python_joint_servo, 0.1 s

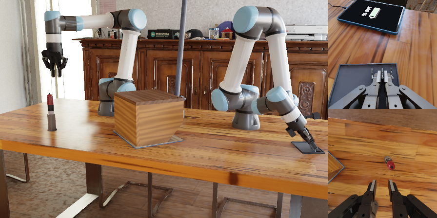R joints -27 -12 108 96 90 -33, 480 -482 302, 0 0 -100, 11 -99 0, 27. L joints -48 21 142 186 122 53, 358 735 30, -18 59 -79, 96 28 0, 6. Camera 1868 602 491, -92 -33 -22, -34 94 0
right.servo_j([-0.468, -0.211, 1.878, 1.673, 1.575, -0.582])
right.gripper.move(0.027)
left.servo_j([-0.830, 0.375, 2.486, 3.245, 2.127, 0.919])
left.gripper.move(0.006)

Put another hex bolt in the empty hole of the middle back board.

left.servo_j([-0.829, 0.299, 2.483, 3.167, 2.127, 0.920])
left.gripper.move(0.000)
